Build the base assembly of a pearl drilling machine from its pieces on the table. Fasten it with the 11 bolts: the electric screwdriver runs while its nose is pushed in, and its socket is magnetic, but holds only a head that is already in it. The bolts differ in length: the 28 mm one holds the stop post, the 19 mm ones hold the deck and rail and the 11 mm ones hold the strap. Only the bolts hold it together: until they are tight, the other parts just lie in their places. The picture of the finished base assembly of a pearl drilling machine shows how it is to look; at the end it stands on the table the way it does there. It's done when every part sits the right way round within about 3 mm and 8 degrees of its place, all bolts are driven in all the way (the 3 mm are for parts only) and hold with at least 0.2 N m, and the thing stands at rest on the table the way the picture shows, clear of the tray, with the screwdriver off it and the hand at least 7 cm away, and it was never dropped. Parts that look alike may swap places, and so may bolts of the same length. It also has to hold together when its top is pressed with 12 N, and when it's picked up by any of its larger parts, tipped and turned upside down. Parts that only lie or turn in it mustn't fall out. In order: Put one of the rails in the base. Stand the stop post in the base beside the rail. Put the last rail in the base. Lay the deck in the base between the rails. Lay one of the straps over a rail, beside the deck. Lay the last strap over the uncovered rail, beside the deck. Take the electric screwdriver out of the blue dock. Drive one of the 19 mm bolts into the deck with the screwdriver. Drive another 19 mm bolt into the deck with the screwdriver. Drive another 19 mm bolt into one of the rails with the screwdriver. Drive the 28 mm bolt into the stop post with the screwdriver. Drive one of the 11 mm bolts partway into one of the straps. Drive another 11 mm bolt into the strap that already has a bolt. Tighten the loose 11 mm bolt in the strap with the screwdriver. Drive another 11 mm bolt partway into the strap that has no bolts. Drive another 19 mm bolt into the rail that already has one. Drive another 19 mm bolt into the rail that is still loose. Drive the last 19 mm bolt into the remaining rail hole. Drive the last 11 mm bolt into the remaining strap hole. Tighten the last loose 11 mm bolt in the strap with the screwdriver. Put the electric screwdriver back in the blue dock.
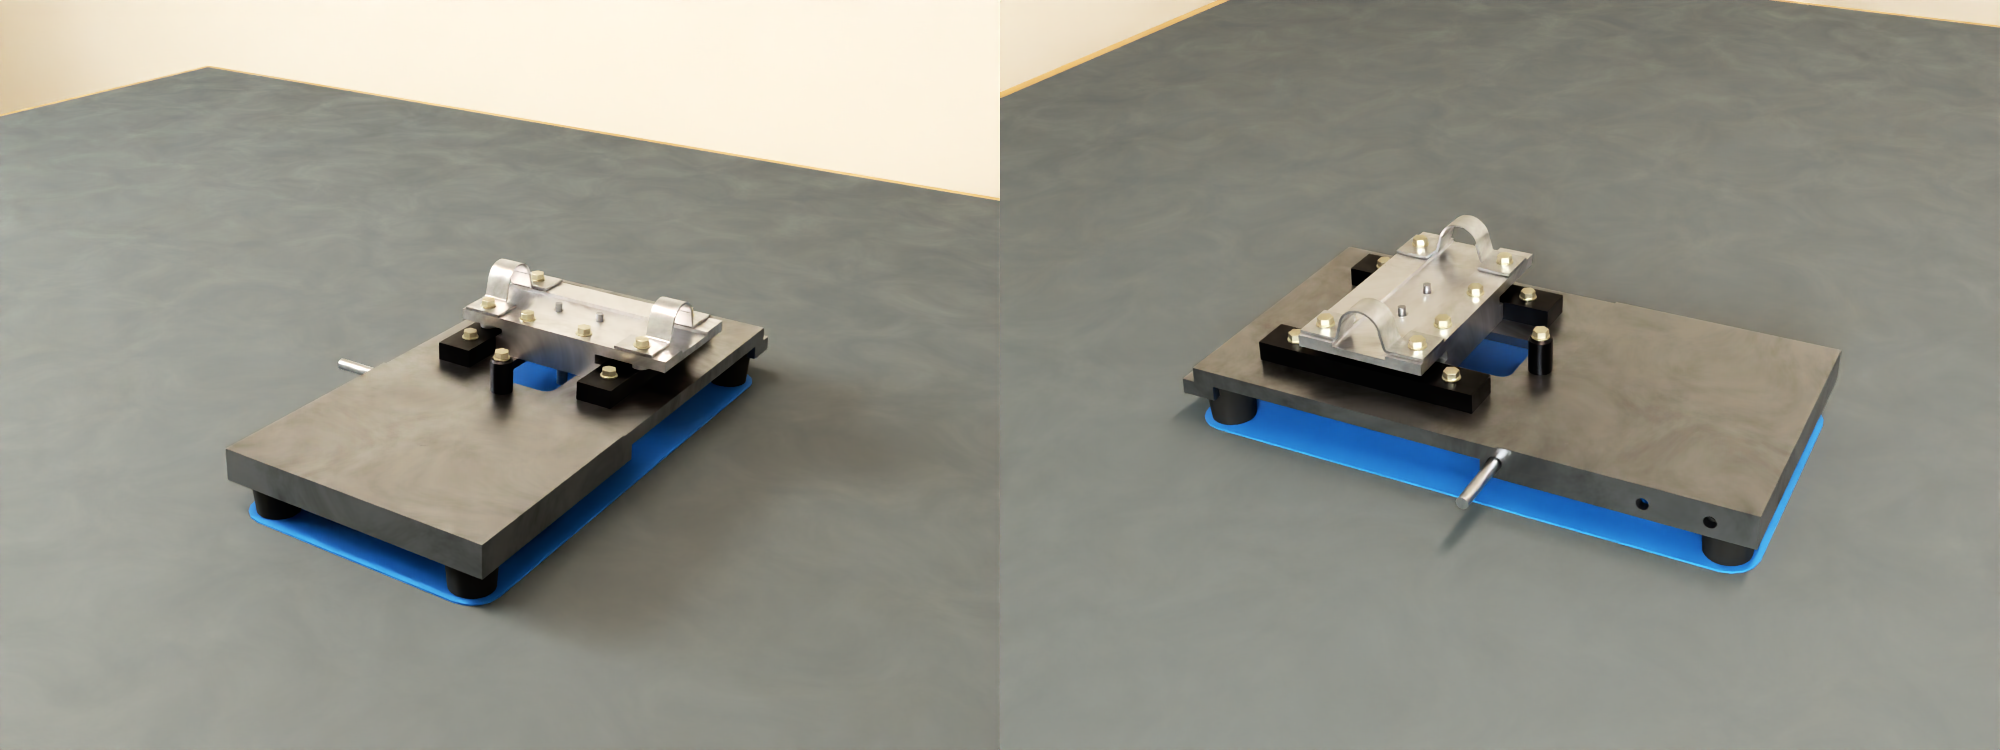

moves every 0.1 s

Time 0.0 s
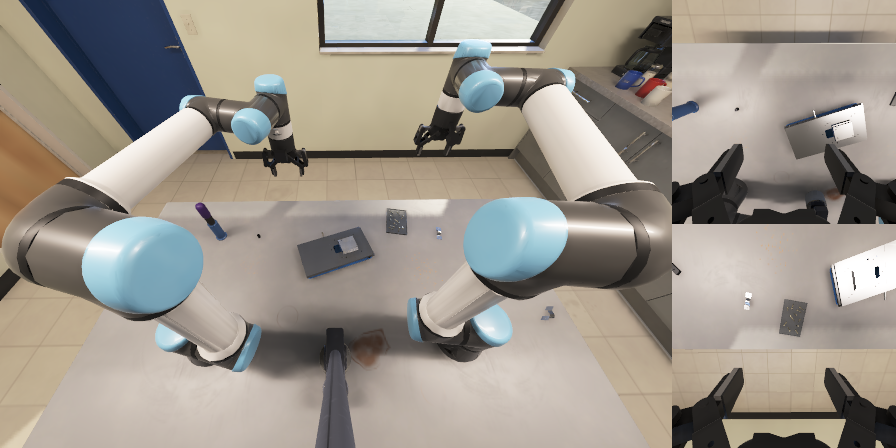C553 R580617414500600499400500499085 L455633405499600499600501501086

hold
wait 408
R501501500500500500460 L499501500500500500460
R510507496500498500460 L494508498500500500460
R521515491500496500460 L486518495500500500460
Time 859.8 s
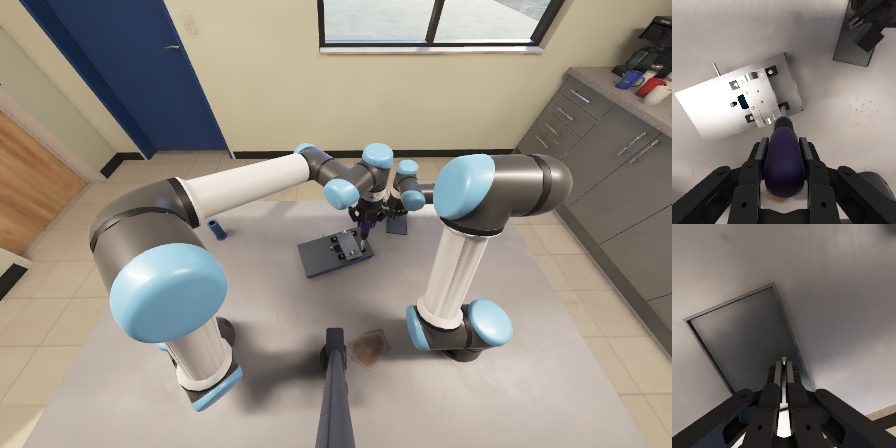C553 R565709418500600500413500549003 L524658368501600501600499502034

L500504499500501500500
hold
L500504500
L500505500
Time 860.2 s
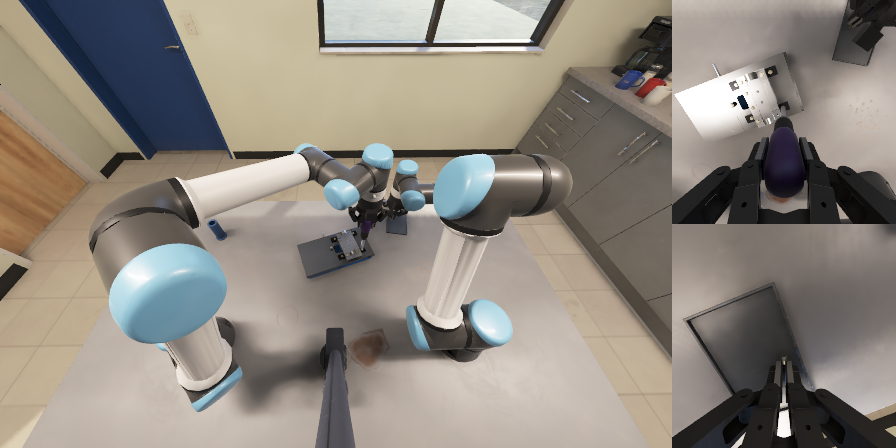C553 R565709418500600500413500549003 L524658368501600501600499501034

hold
hold
hold
hold
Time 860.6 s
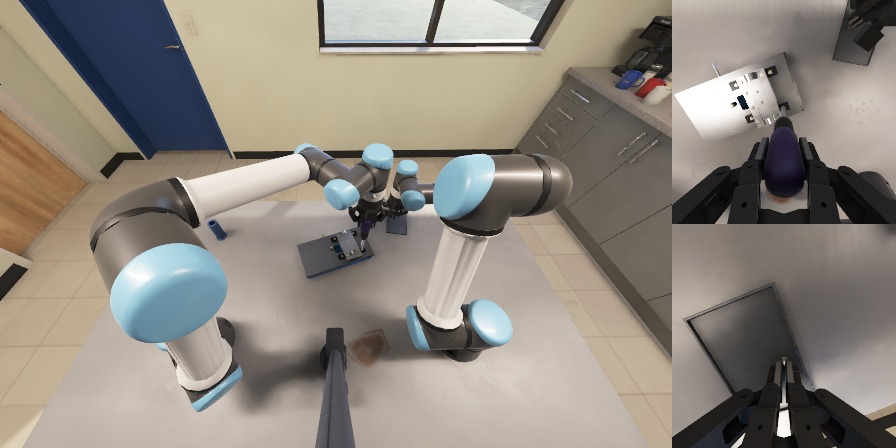C553 R565709418500600500413500549003 L524658368501600501600499501034

hold
L500505499
hold
hold
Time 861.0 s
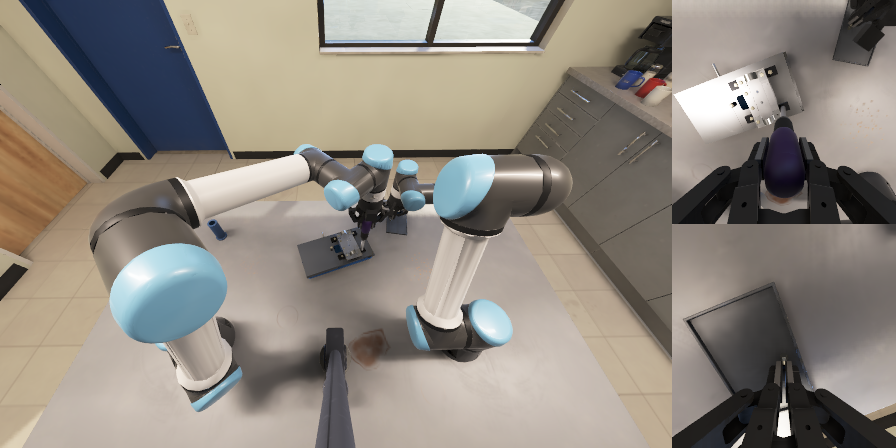C553 R565709418500600500413500549003 L524658368500600502600500501034

hold
L500505500
hold
hold
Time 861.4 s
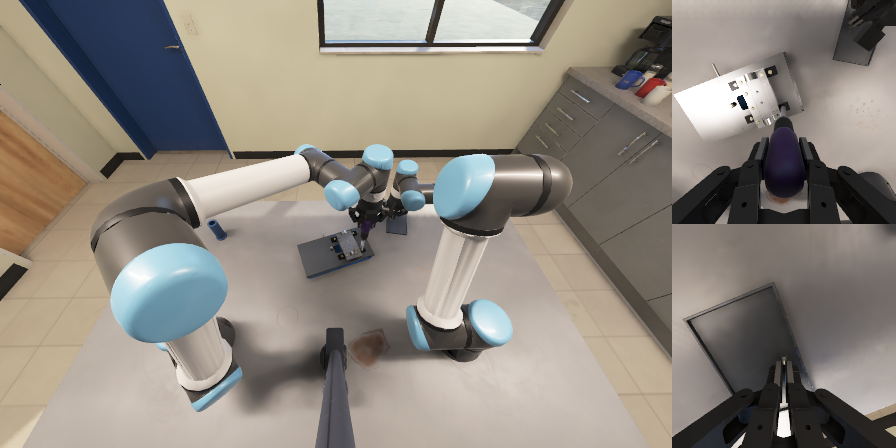C553 R565709418500600500413500549003 L524659368500600501600500501034

hold
hold
hold
hold
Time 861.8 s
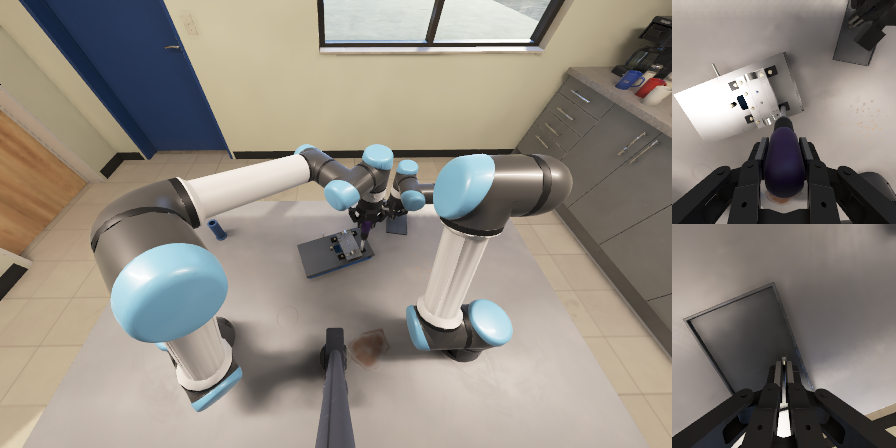C553 R565709418500600500413500549003 L524659368500600501600500501034

hold
L500505499
hold
L500504500
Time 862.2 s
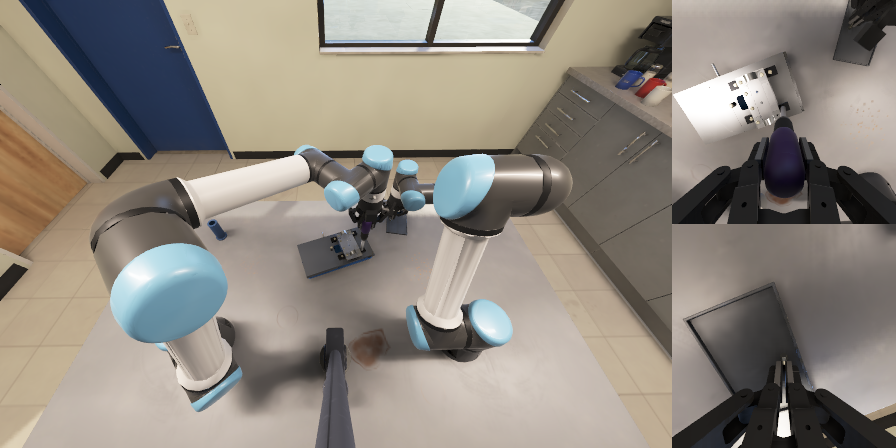C553 R565709418500600500413500549003 L524659368500600502600500501034

hold
L499505500
hold
hold
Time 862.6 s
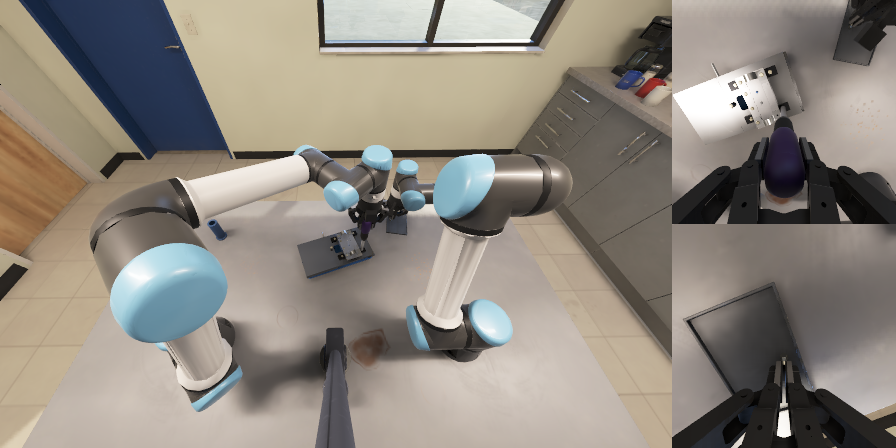C553 R565709418500600500413500549003 L524659368501600501600499501034

hold
hold
hold
L500505500
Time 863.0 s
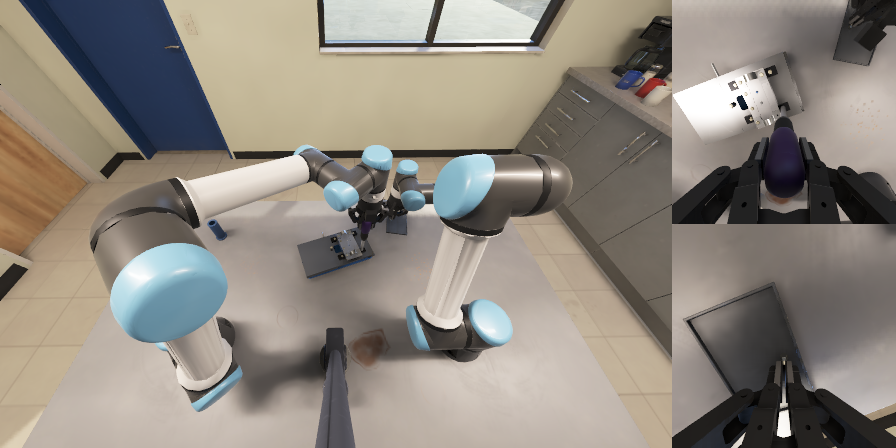C553 R565709418500600500413500549003 L524659368501600501600499501034

hold
hold
L500504499
hold
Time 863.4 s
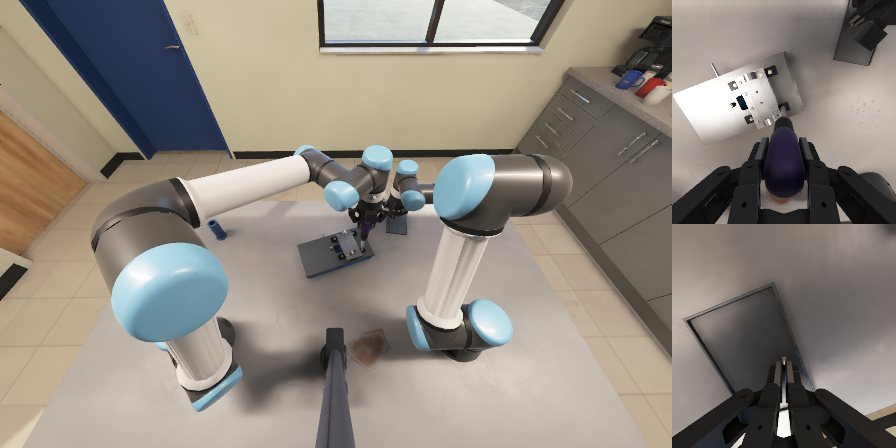C553 R565709418500600500413500549003 L524659368501600501600499501034

hold
hold
hold
hold
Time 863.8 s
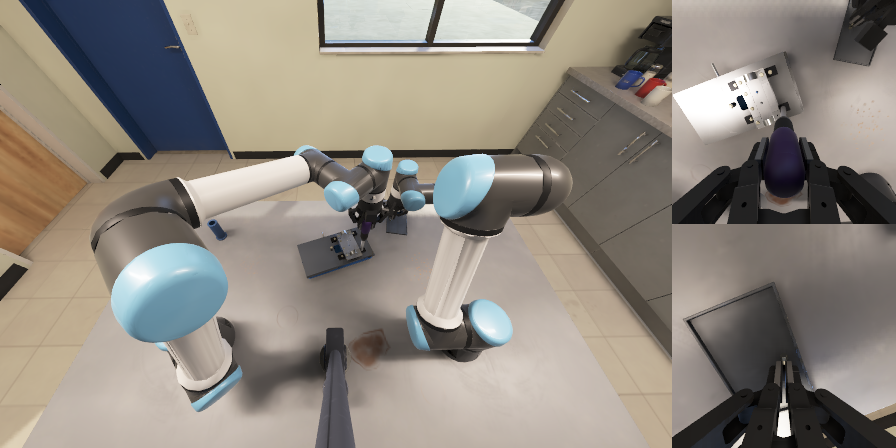C553 R565709418500600500413500549003 L524659368501600502600499501034

hold
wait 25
R500496500496503506500 L500501500
R499490499490507514500 L500496499
R498485497485510521500 L500491499
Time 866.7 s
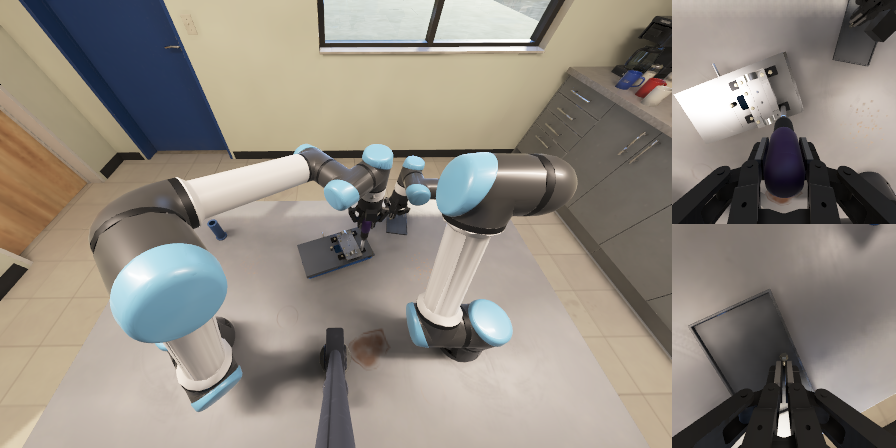C553 R564706418486599491417493555003 L524658368501600502600499501034

R498482495482511525500 L500486499
R498482491479512527500 L503476504
R498484486477512527500 L508470510
R498486484476511526500 L516472519
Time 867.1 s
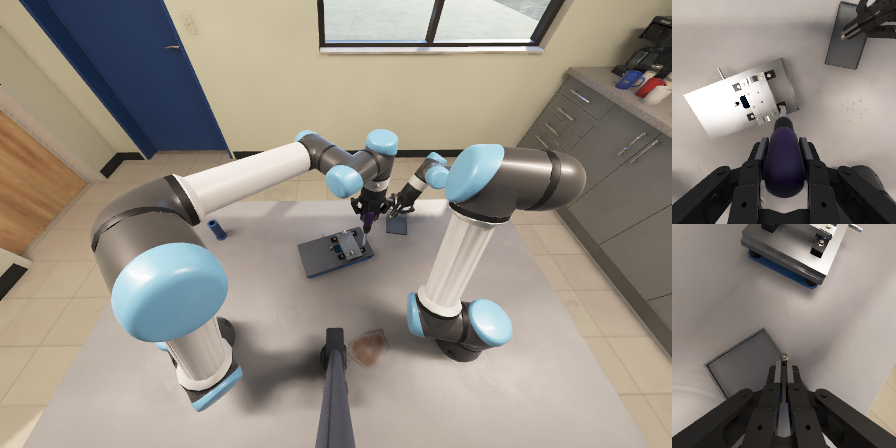C553 R563699413448580469433484572003 L527648371501600501600499501034

R499486483474510526500 L524479528
R498486482473508525500 L528485533499500501500
R496485482472507524500 L529486534
R487486479475505520500 L528486533
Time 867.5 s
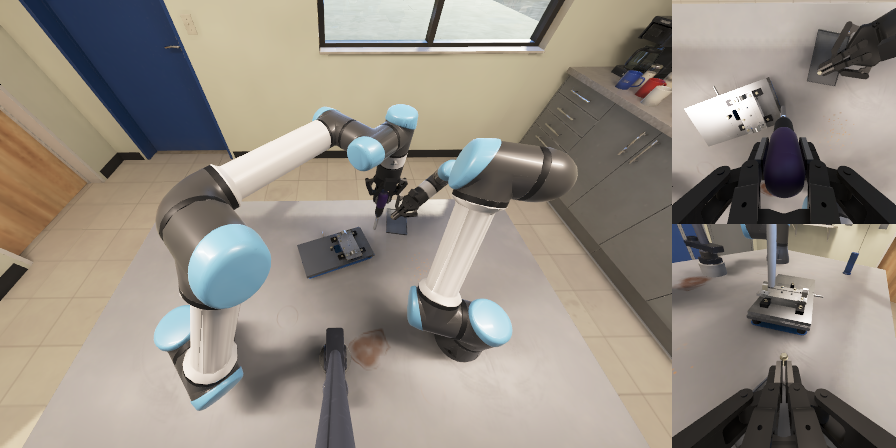C553 R561693405422541454447495585003 L539641385500600500600500501034

R475488474480503517500 L526487532
R471492477488502511500 L520492525
R476496484 L515498517
R485498491 L509499510
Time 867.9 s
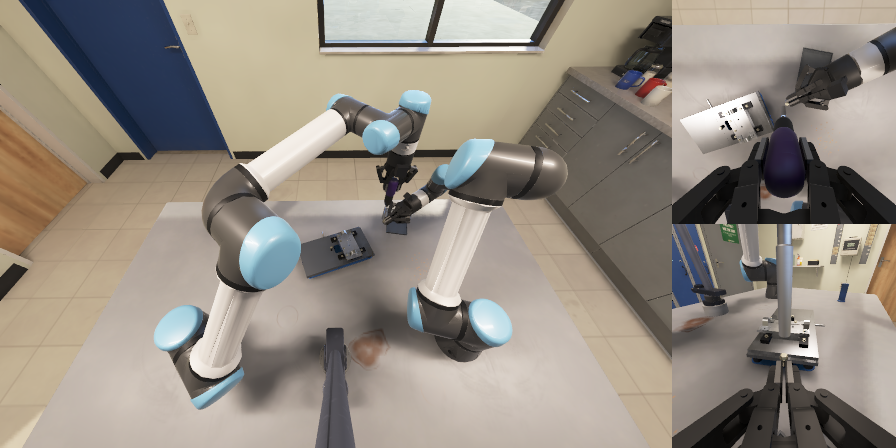C553 R550689396416524451449500586003 L547638395500600500600500501034

hold
hold
L500499500
hold
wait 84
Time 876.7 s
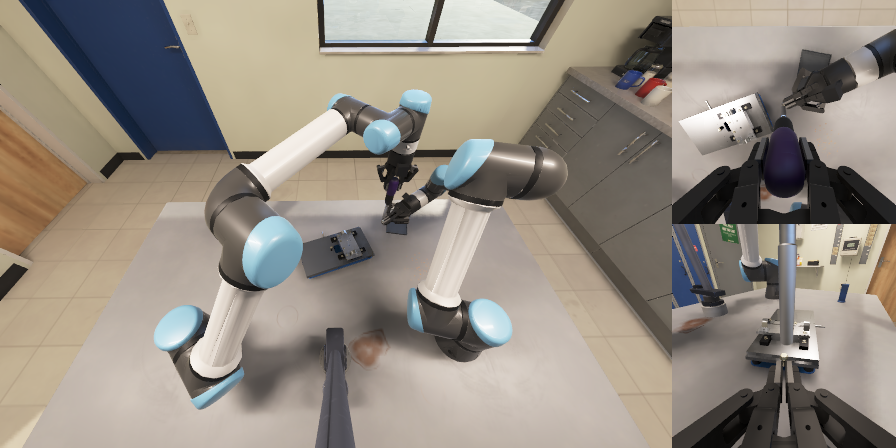C553 R550689396416524451449500586003 L547638395500600501600500501034

R500498500 L500500500500503500500
R500495501 L500501500500507500500
R500494502 L500501499500509500500
R500495502 L500501499500509500500
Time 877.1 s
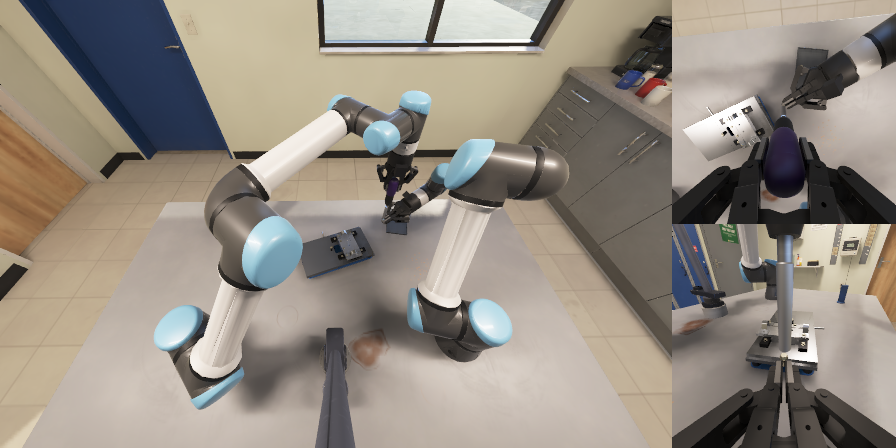C553 R550687396416524451449500586003 L547639395500600500600500490034

R500496501 L500500500500506500500
R500497500 L500501500
R500498500
R500498500
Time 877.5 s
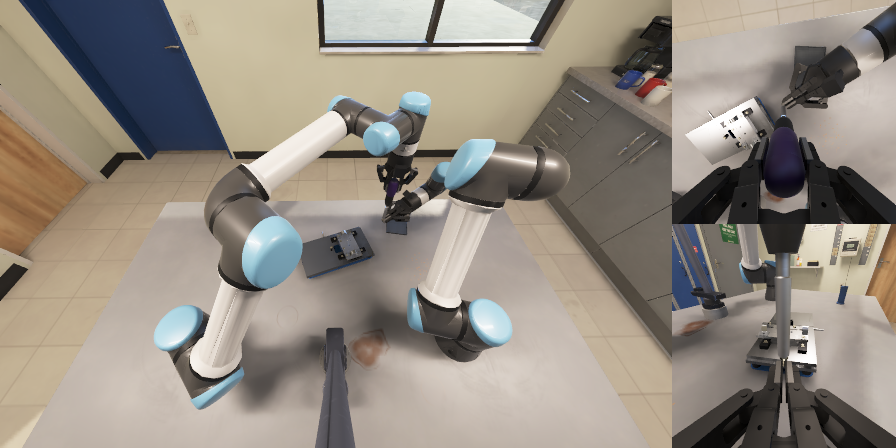C553 R550686396416524451449500586003 L548639395500600500599500487034

R500498500
R500498500
hold
R500499501
R499499501 L500501500500498500500
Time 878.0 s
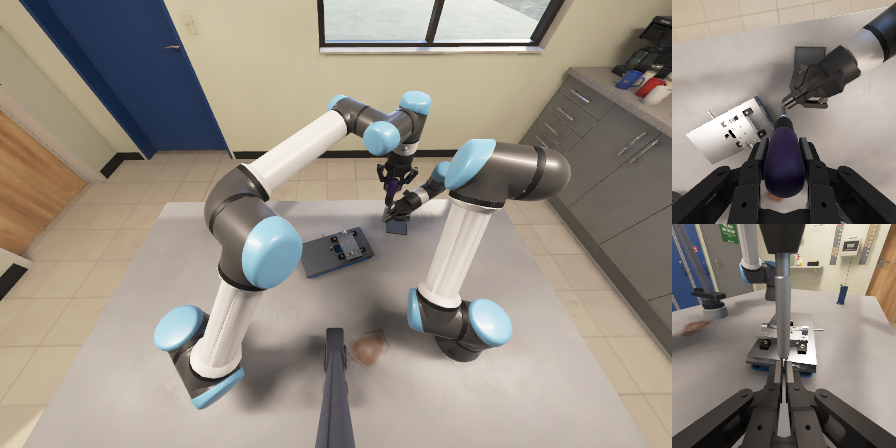C553 R550686397416524451449500586003 L548639395500600501599500487034

R499499500 L500500499500496500500
R499499499 L500500499499499500500
R500499498 L500501500499504500500
R501500498 L500501501500506500500
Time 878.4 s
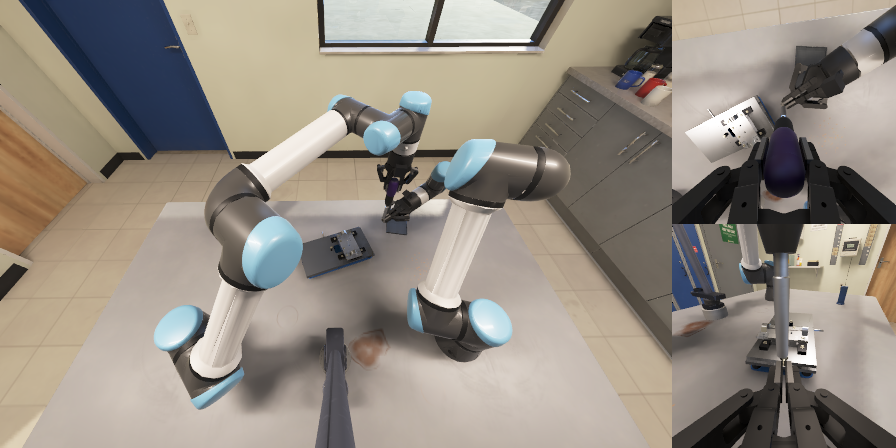C553 R550686396416524451449500586003 L547639395500600500599500487034

R502499499 L500501501500506499500
R502499501 L500500500500502500500
R502499502 L499498500501496500500
R501500502 L500498499500493501500
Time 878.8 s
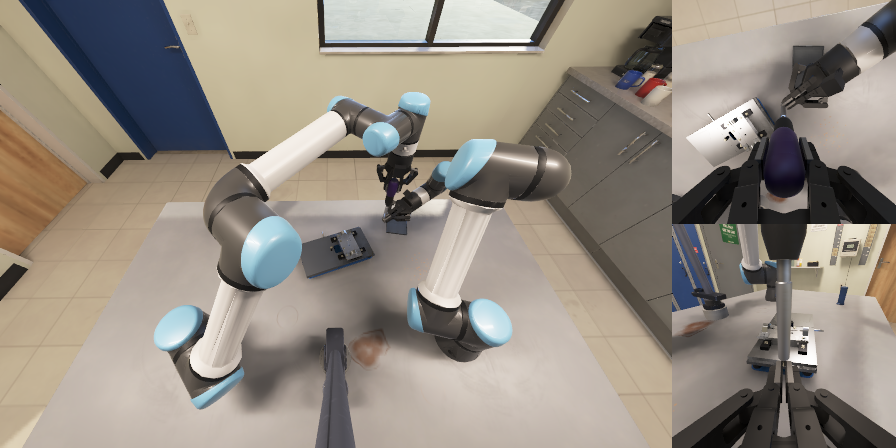C553 R550685396416524451449500586003 L548639395501600501599499485034

R499500501 L500499500499492501500
R499500501 L499500500499498501500
R500499500 L500499499499505500500
R500499499 L500499499499511500500
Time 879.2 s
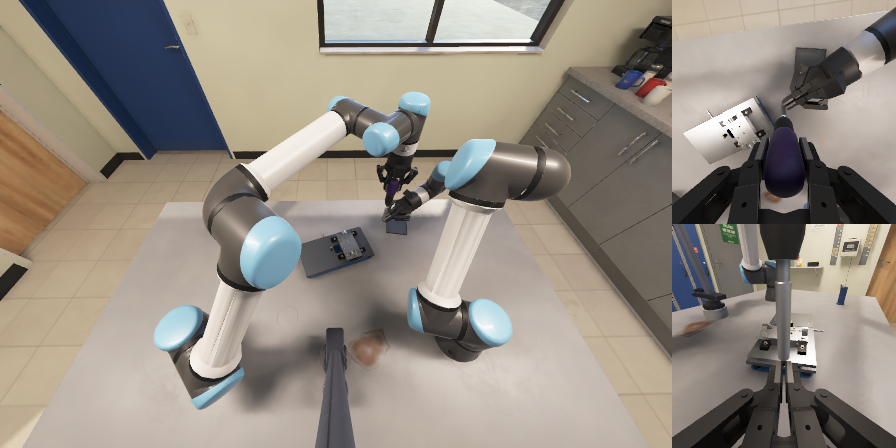C553 R550685396416524451449500586003 L547639395501600501599499488034

R500498500 L500499500499513501500
L500499500500503500500
L500500500500491500500
L500501499499487500500
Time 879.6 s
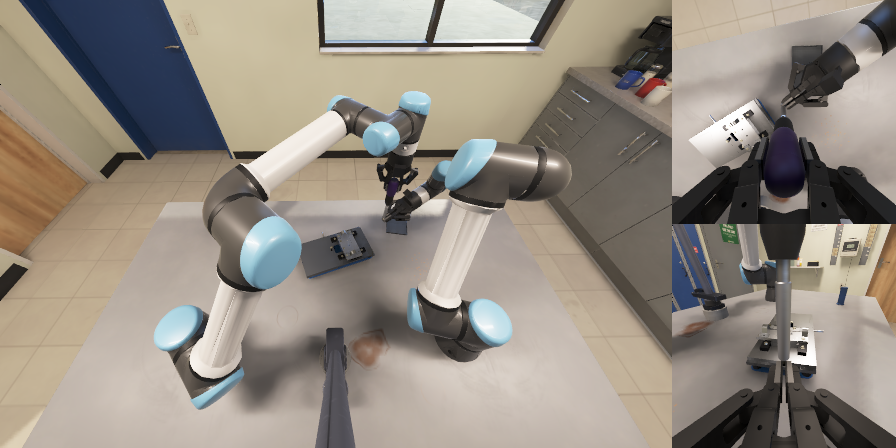C553 R550685396416524451449500586003 L548639395500600501599500484034

R500499500 L500501500499489500500
R500499500 L500500499500497500500
R500500500 L500501500500506500500
L500501500499507500500
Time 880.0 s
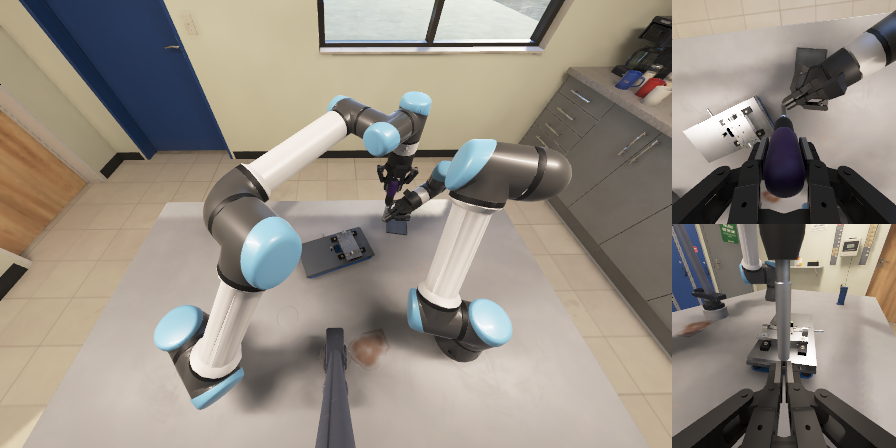C553 R550685396416524451449500586003 L548639395500600501599500489034

hold
hold
hold
hold
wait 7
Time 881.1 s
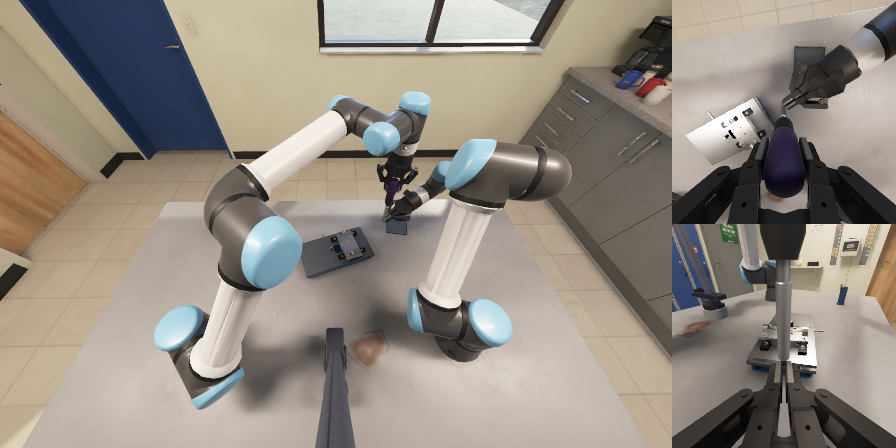C553 R550685396416524451449500586003 L548639395500600501599500486034

R500500500499500500514
R500500500499500500512
hold
hold
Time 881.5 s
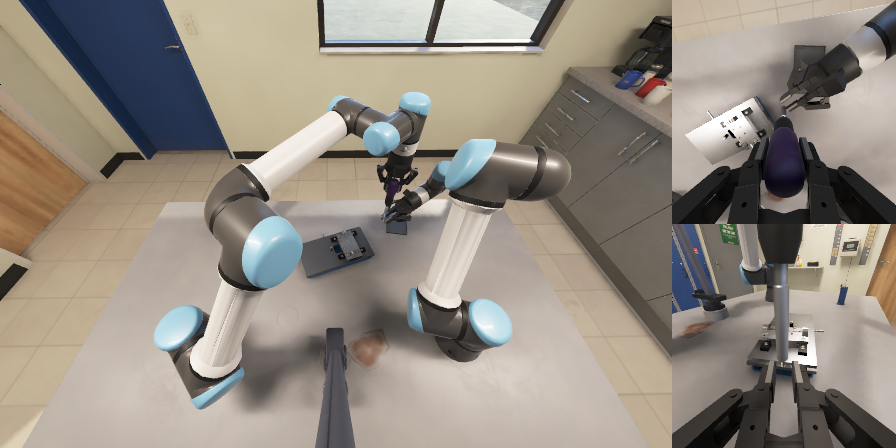C553 R550685396416524451449501586018 L548640395500600500599500486034

R500500500
hold
hold
hold
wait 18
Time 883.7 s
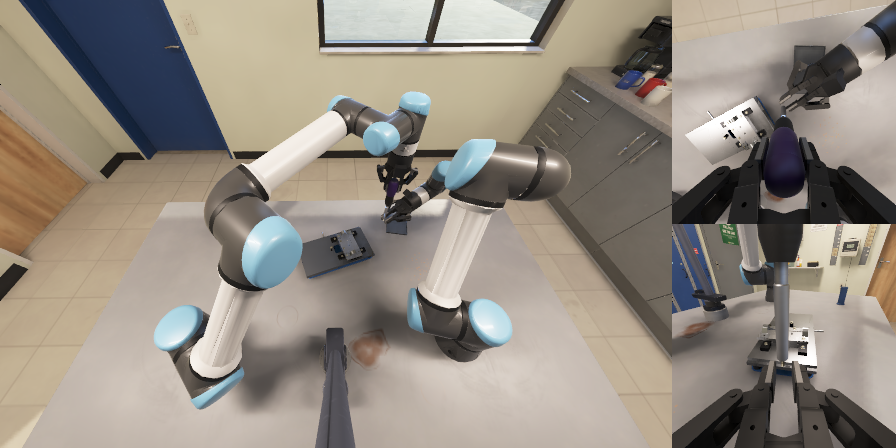C553 R550685396416524451449501586018 L548639395500600500599500486034

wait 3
R507501504503500496500
R519502510508500487500
R529499511513500479540
R536493505516500474540
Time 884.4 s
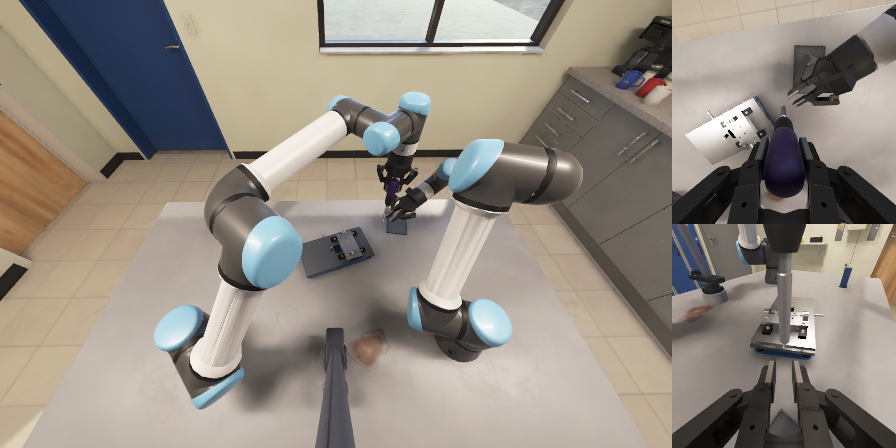C553 R557686399422542454449501586026 L548639395500600500599500486034

R540486496518500471540 L495500495500499500500
R540480488518500470529 L487502485501498500500
R540476483518500469500 L479503476501497500500
R540476481518500468500 L473504468500496500500
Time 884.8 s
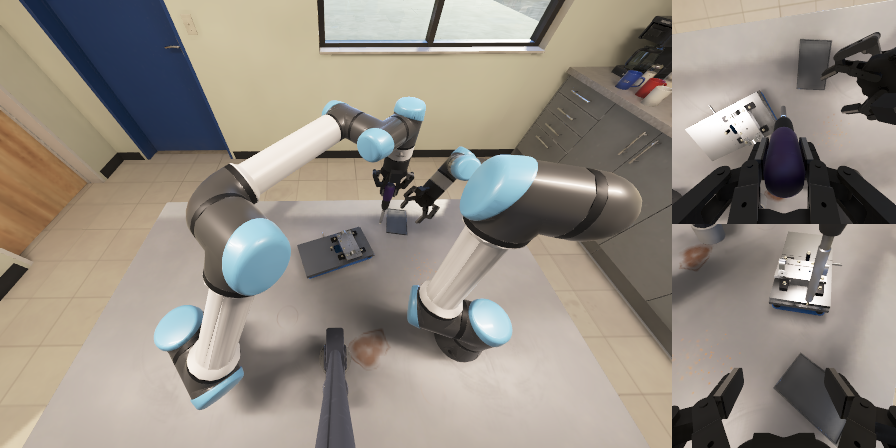C553 R575678395449580470449500586085 L542641389500600501599500489034

R540476481518500469500 L469505464500495500500
R539477481518500470500 L469505464500495500500
R533480484515499474500 L470505466500495500500
R525484488511499479500 L471505467500495500500
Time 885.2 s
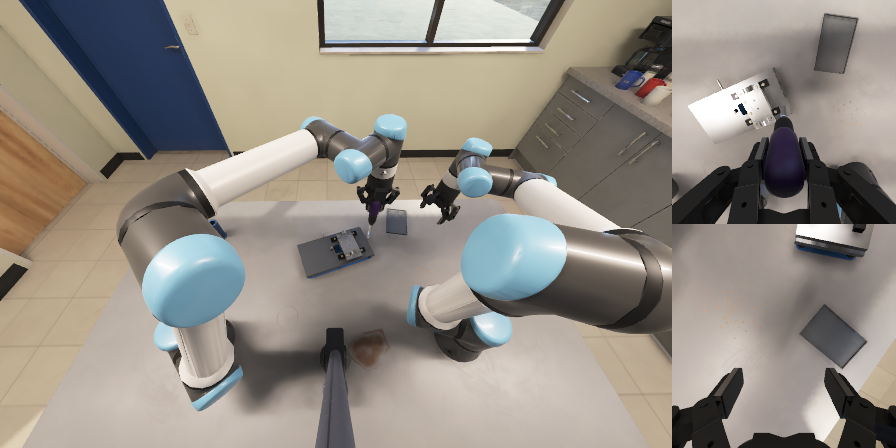C553 R591668388487599494449499586085 L529644374501600501600499497034

R515490492507500486500 L476507472500496500500
L484509481
R501499499 L492508490500499501500
L497503496
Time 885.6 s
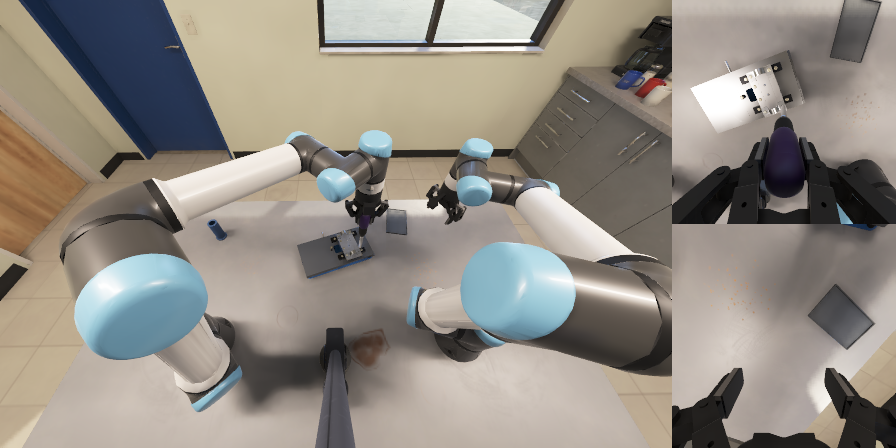C553 R595666385499600500449499586085 L521648365501600502600499501034

R500500500
hold
hold
hold
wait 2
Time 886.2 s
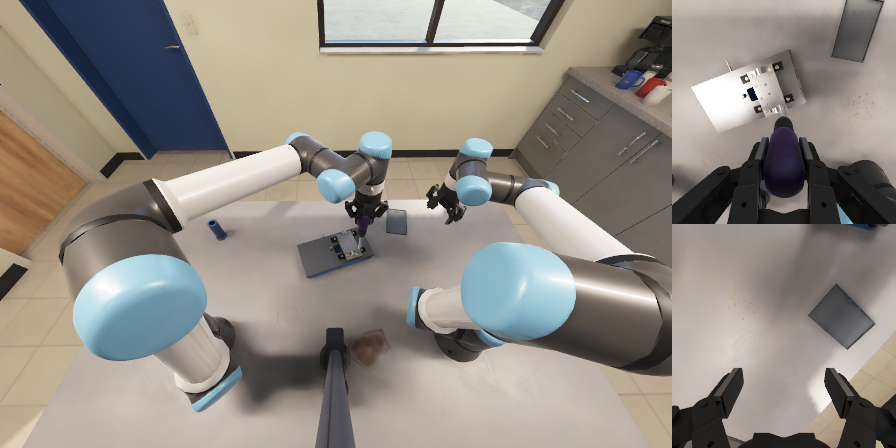C553 R595666385499600500449500586085 L521648365501600502600499501034

hold
hold
hold
hold
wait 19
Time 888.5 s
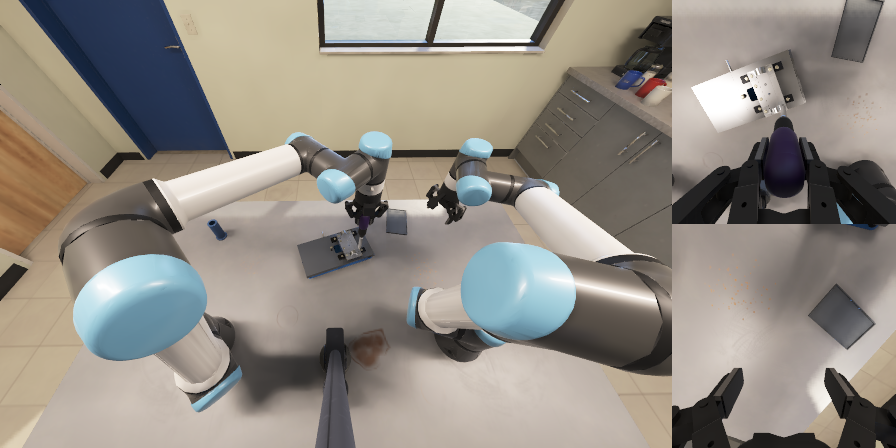C553 R595666385499600500449500586085 L521648365501600502600499501034

hold
hold
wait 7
L500503500
L500507499
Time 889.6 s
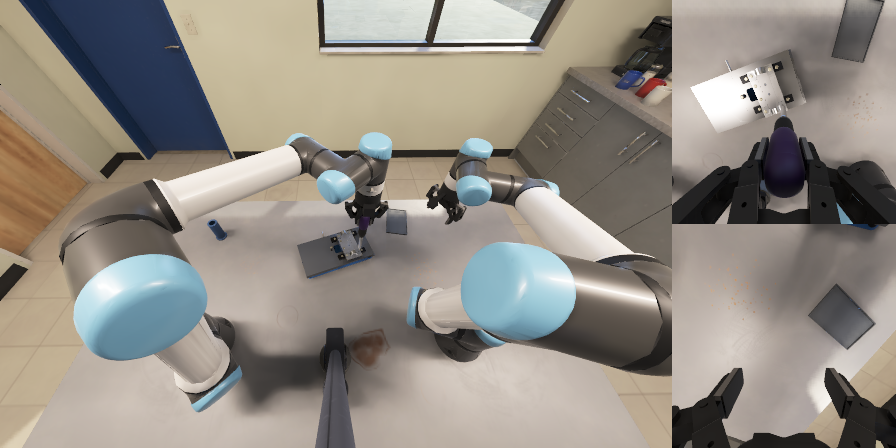C553 R595666385499600500449500586085 L521649365501600502600499501034

L499507499
L499506499
L500504500
L500502500
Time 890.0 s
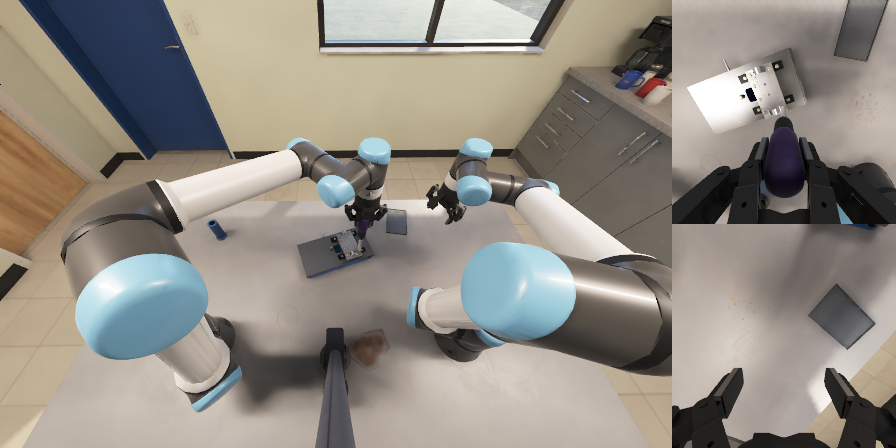C553 R595666385499600500449500586085 L521652364501600502600499501034

hold
L500500500
L500501500
L500502500
hold
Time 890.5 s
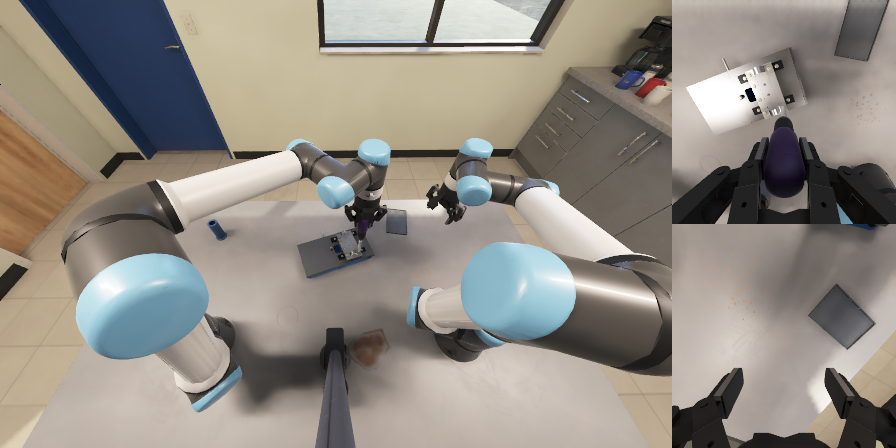C553 R595666385499600500449500586085 L521652364501600502600499501034

L500500500
L500500500
L500501500
L500502500
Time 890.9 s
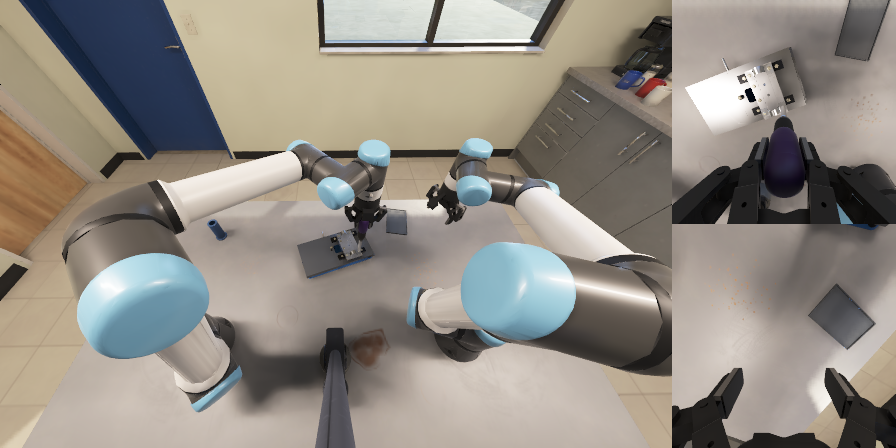C553 R595666385499600500449500586085 L521653364501600502600499501034

L499502500
hold
L500499500
hold
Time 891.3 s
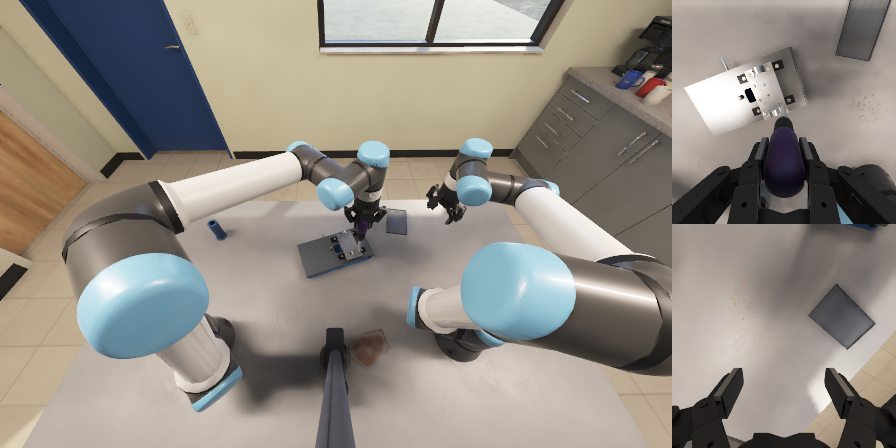C553 R595666385499600500449500586085 L521654364501600502600499501034

hold
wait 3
L500500500
hold
L501500500
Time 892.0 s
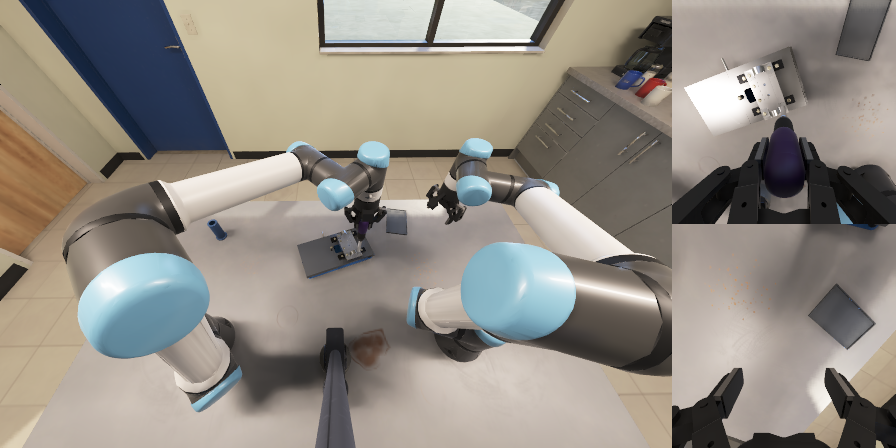C553 R595666385499600500449500586085 L521654364501600502600499501034

L501500500
L500500501
hold
L499499500
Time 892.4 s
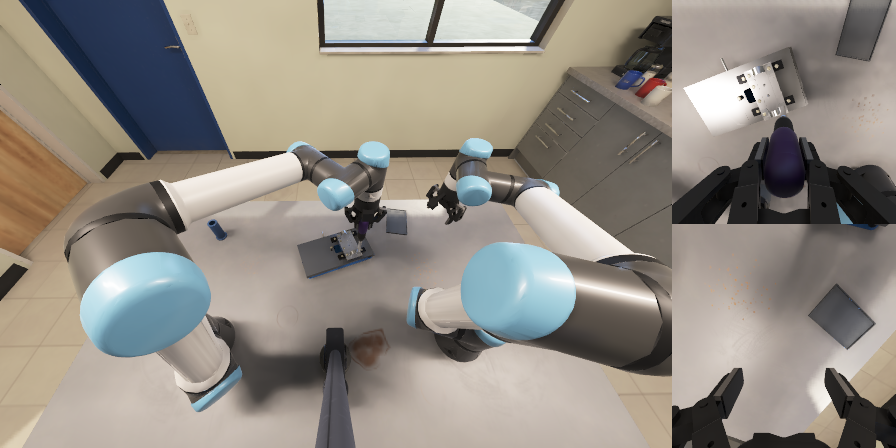C553 R595666385499600500449500586085 L521654365501600502600499501034

hold
L500500499
hold
hold
